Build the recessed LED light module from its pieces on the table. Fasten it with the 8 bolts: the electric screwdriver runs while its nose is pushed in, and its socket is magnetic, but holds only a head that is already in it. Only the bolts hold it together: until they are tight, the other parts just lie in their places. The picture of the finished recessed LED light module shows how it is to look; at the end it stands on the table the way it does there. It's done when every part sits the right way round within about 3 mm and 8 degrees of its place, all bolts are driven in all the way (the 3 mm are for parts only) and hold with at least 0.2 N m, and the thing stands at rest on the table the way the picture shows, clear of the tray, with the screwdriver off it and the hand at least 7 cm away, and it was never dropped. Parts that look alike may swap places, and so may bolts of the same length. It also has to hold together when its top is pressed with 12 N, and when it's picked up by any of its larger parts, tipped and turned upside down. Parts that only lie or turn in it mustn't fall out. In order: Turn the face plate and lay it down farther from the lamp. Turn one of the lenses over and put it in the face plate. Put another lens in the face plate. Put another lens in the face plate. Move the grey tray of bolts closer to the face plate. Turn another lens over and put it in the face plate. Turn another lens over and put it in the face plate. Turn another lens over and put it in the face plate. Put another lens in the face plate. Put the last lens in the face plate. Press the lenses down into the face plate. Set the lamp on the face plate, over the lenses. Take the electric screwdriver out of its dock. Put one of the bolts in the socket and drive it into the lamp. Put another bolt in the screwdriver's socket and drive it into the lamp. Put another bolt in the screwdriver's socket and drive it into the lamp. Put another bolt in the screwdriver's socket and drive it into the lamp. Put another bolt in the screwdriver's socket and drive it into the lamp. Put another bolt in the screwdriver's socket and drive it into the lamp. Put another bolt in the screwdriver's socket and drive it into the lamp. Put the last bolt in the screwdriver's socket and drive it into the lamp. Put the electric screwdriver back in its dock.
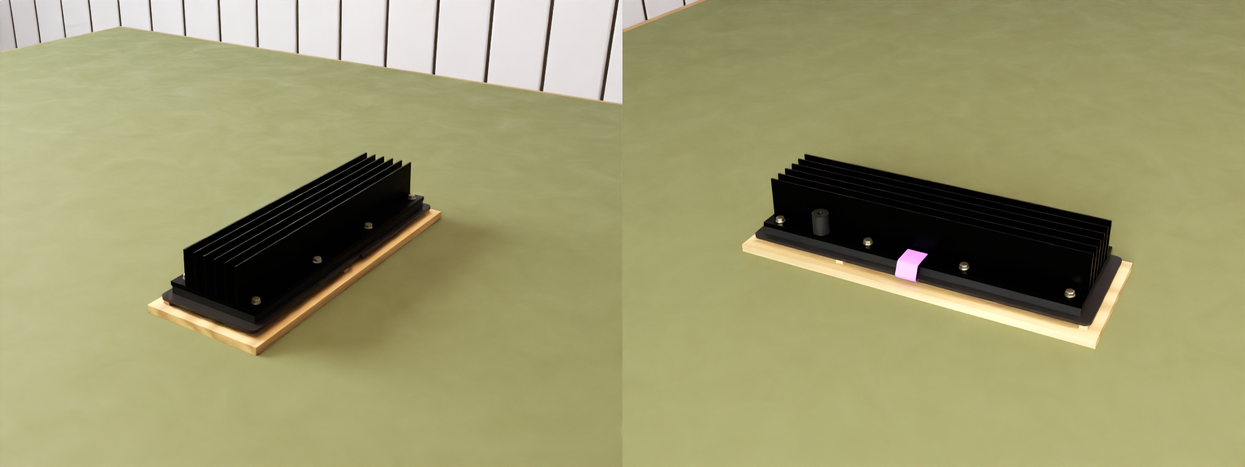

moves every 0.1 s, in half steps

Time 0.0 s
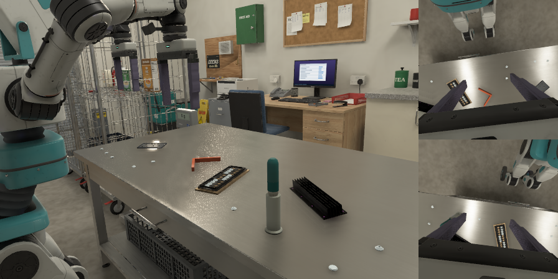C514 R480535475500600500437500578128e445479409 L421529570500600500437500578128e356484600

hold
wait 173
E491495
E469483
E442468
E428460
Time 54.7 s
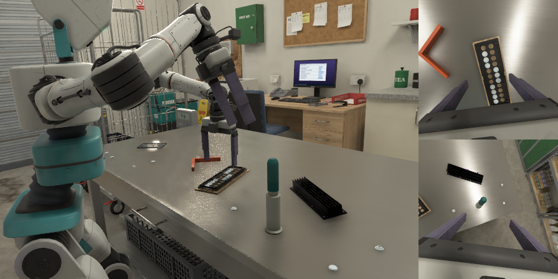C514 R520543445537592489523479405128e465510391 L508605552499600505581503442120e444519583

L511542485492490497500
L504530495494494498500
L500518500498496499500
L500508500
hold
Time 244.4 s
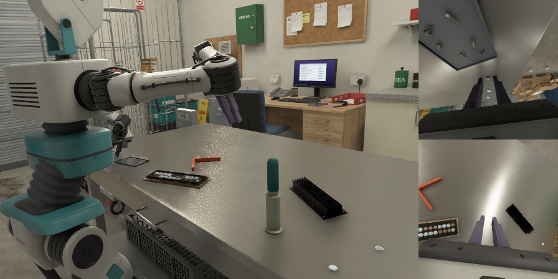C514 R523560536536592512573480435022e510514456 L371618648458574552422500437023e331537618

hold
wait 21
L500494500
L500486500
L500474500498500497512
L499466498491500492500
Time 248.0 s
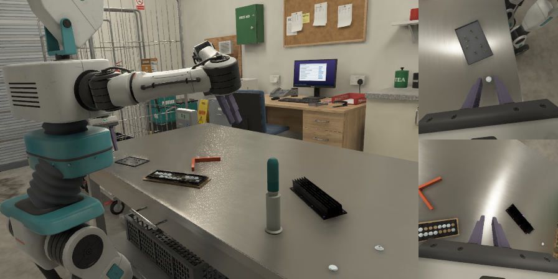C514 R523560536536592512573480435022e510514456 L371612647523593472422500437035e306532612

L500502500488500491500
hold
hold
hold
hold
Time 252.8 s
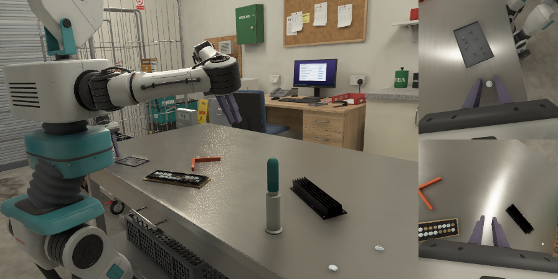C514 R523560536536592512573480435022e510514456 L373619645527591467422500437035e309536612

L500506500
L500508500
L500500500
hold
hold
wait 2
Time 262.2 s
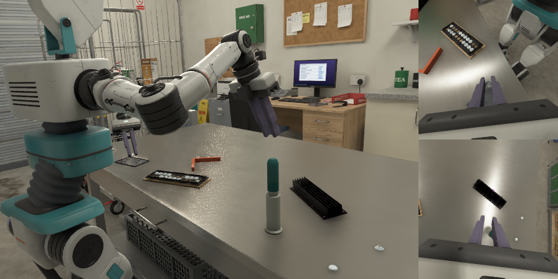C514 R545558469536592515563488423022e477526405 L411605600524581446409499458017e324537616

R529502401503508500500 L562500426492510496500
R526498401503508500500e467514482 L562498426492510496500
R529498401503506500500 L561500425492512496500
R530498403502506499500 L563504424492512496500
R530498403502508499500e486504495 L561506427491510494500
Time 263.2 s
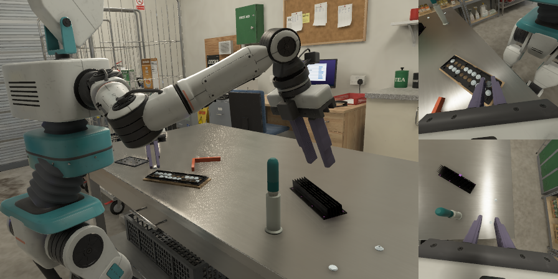C514 R560561417536592516553494415036e466529400 L440608564517571432403500476017e356548612

R517582452503510500500 L508502491
R510594473504510499500e486532498
R505598486503508498500
R504600495502508499500
R502598499503506500500e488534504
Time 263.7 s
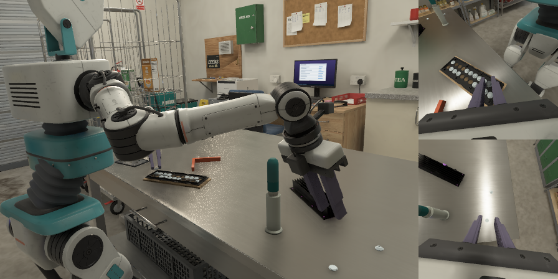C514 R563585407537591517546497411036e463536400 L442609563516571431403500477017e357549611

R500594500504506499500
R500584500
R499568498502504499500e496526508
R500548500502504499500
R502532499
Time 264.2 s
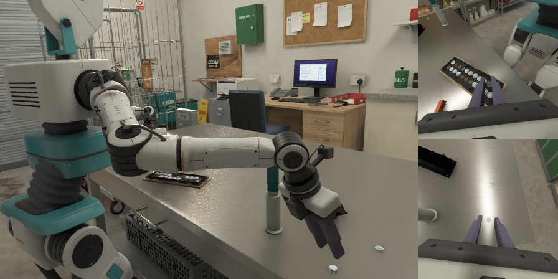C514 R563609407539591517541500409036e462544402 L442608563516571431403500477017e357549611

R502516499
hold
hold
hold
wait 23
L501506494
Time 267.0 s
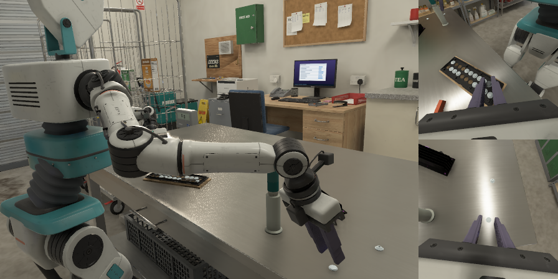C514 R563611407539591517541500409036e462545402 L442609563516571431403500477017e357549611

L503512488
L505516486
L503518490
L500518493
L500516497
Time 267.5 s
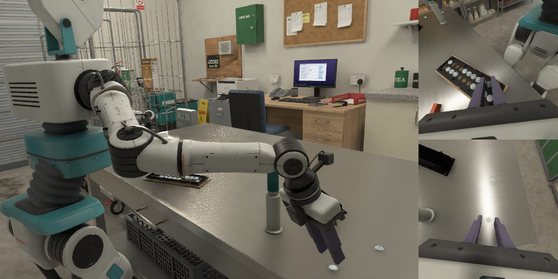C514 R563611407539591517541500409036e462545402 L443613560516571431403500477017e358551610

L501510502
L500506503
L498504504
hold
L500502503
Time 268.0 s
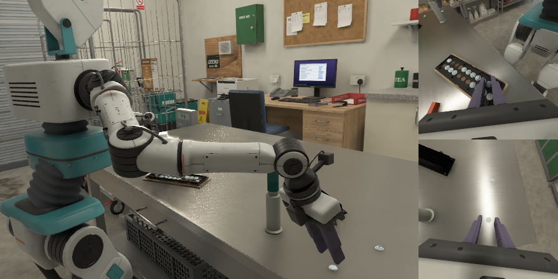C514 R563611407539591517541500409036e462545402 L442615561516571431403500477017e358552610

L500502503
hold
L501500502498500501515
L501500502498500501504
hold
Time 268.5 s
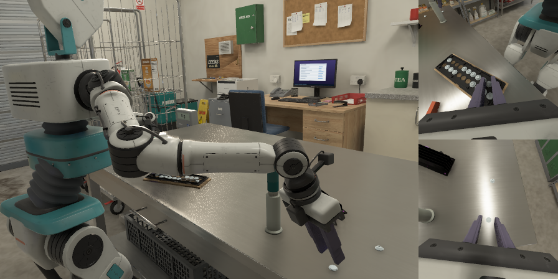C514 R563611407539591517541500409036e462545402 L443615561516570431403499477017e358552609

hold
hold
L497500500500500500496
hold
hold
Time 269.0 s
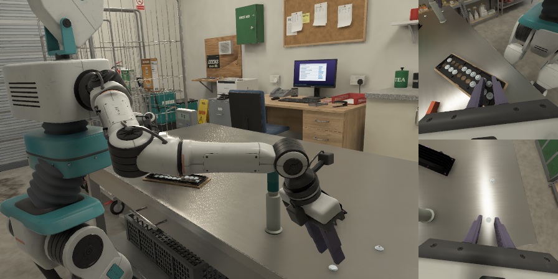C514 R563611407539591517541500409036e462545402 L442615561516570431403500477021e358552609

hold
L500500500500500500496
hold
L500500500500500500496
L500500500500500500505
L500500500500500500507
hold
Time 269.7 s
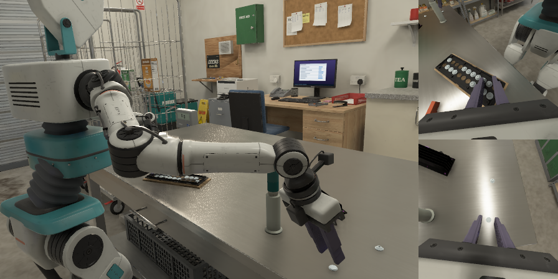C514 R563611407539591517541500409036e462545402 L442615561516570431403500477024e358552609

hold
hold
hold
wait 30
R501502502498498504500
R501504502496494508500
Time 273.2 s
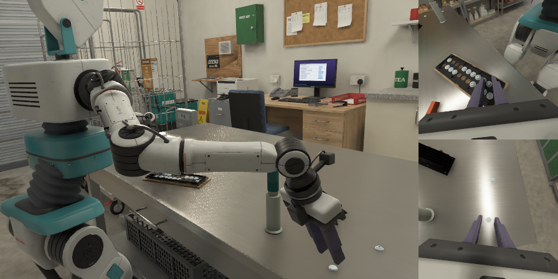C514 R564612407537591517542500409036e463544402 L442615561516570431403500477021e358552609

R504508502498484507500
R506510501501472502503
R506510501513470480500
R503506500529478456500e448572504
R499504496539488446500 L500500500
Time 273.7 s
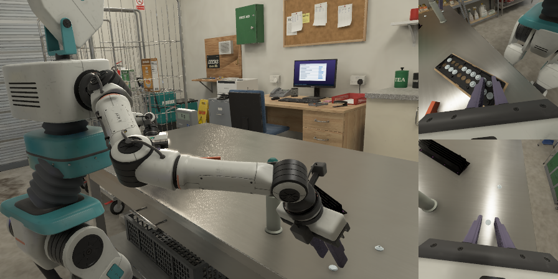C514 R564614407548579537561501421036e462550404 L442615561516570431403500477021e358552609

R500502497541494447503
R502502499535498454503
R500502497529498461496
R499500498520498473500
R500500500512500483500
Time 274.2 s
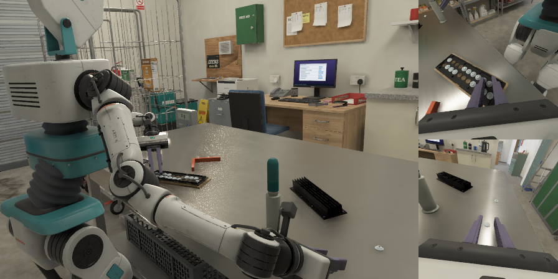C514 R565614406569546556563500422035e459566412 L442615561516570431403500477021e358552609

R500500500507500492500
hold
hold
hold
hold
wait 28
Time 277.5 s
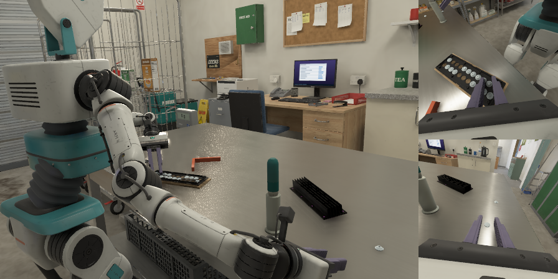C514 R565614406570542557563500422035e460566413 L442615561516570431403500477021e358552609

R502502499
R503504500
R504506502
R502508503
R504510505
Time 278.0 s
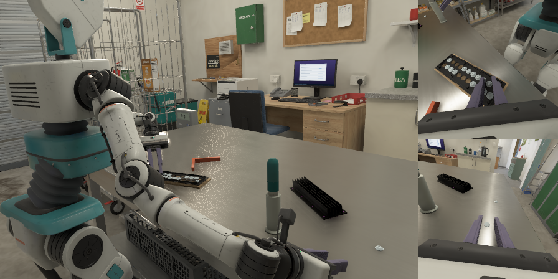C514 R565615407570542557563500422035e461566414 L442615561516570431403500477021e358552609

R505510504
R503508500
R498506501
R498504501
R500504500
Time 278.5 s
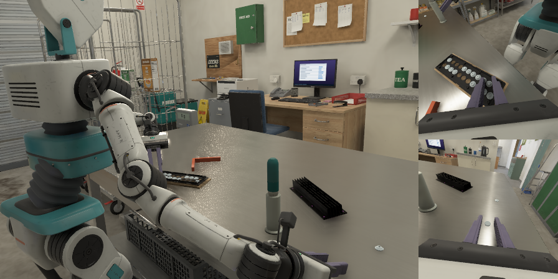C514 R566617407570542557563500422035e462566414 L442615561516570431403500477021e358552609

R502504499
R500504500
R500504500
hold
R500504500
R501506502
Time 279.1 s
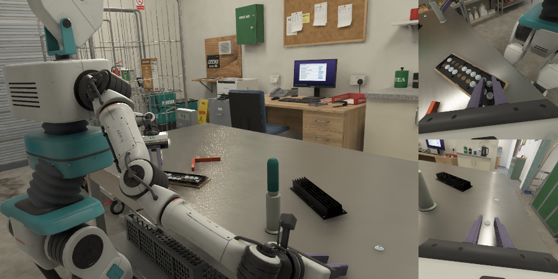C514 R566618407571542557563500422034e463566415 L442615561516570431403500477021e358552609

R501508502
R500502500500500500500
hold
hold
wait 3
R501502502498500501496
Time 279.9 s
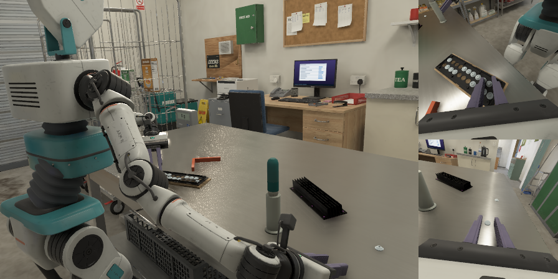C514 R566618407571541557563500422035e463566415 L442615561516570431403500477021e358552609

hold
R501502502500500500496
R502502499500500500496
hold
R500502500500500500496
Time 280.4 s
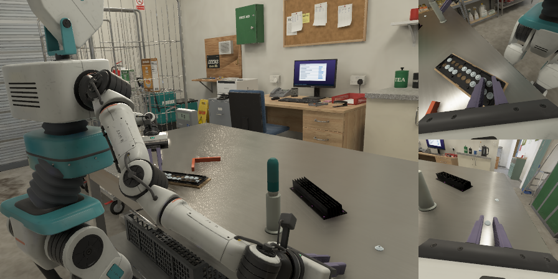C514 R566618407570542557563500422027e463566415 L442615561516570431403500477021e358552609

hold
R501502502500500500496
hold
R500502500498500501496
hold
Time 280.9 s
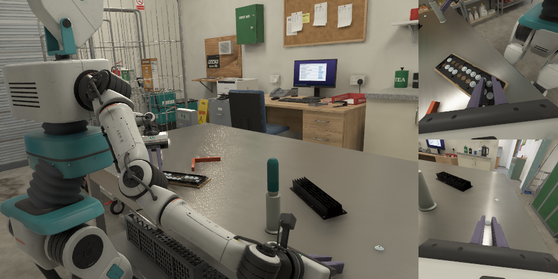C514 R566618407570542557563500422018e463566414 L442615561516570431403500477021e358552609

R500502500500500500496
hold
R500502500500500500496
R500502500500500500505
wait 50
R502494499
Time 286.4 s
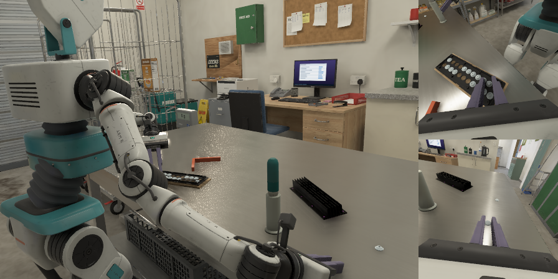C514 R566618407571542557563500422018e463566415 L442615561516570431403500477021e358552609

R502484499
R503468500498498504500
R501454502493494508500
R501440502486488515500
R502432503478480524500
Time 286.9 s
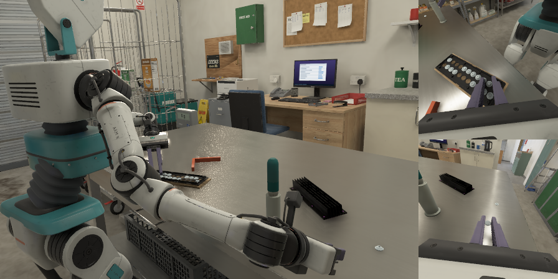C514 R566608407565550558567500425018e460561410 L442615561516570431403500477021e358552609

R504426505473476527500
R502422506469476528500
R501422504467474527500
R500422503465474526500
R501422502463474525500e567416523
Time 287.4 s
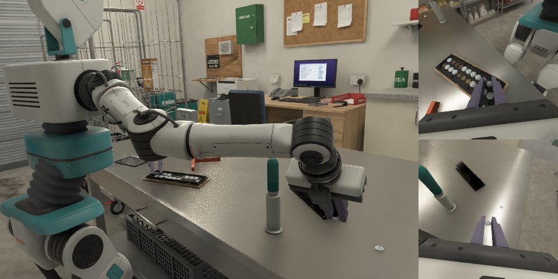C514 R566586408534580549582500443018e474535405 L442615561516570431403500477021e358553609

R500420500462474523500
R498432501458470521500
R496452501453460520500
R494488499452452516500
R494528499457444509500
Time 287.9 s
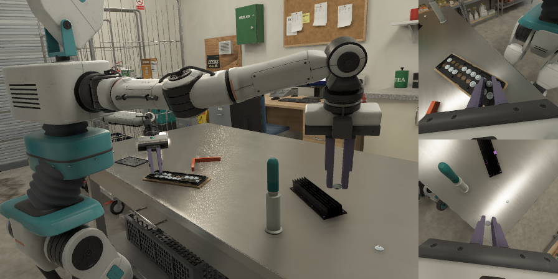C514 R565572409505598518597500475018e491520417 L442615561516570431403500477021e358553610

R496550495461440504500
R496560495463442500500
R498562497464444495500
R496564498467444492500e465502466
R498564497469444488500
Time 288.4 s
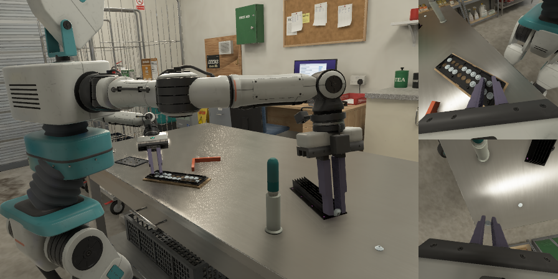C514 R564589408506598482595500531018e485519412 L442615561516570431403500477021e358553610

R500564497469442485500
R498562497471442481500e456496468
R498560497473444477500 Le500494497
R498556497477446475500e456494471
R497556500481448474500
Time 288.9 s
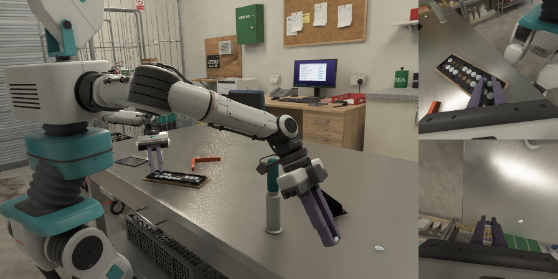C514 R564606407539586467565500576018e474517403 L443614561516570431403500477021e358552610

R500554500485454476500
R500542500487462480500e471512484
R501528502494472485500
R501516502497482490500
R500508500498490494500
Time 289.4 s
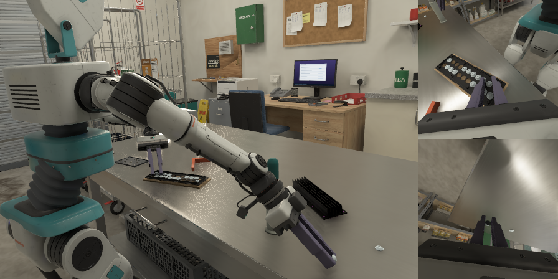C514 R564616407561575475538499592018e467520400 L442615561516570431403500477021e358553610

hold
hold
R500500500
hold
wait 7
R500502500
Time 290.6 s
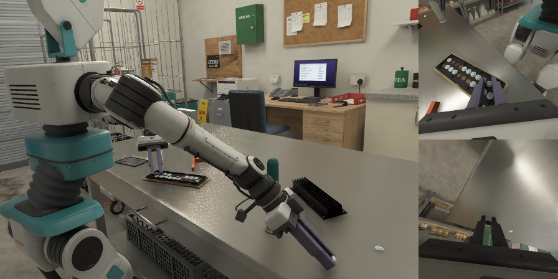C514 R564617407563574476536499593018e466521399 L442615561516570431403500477021e358553610

R500504500
R500506500
R500506500
R500504500
R500504500
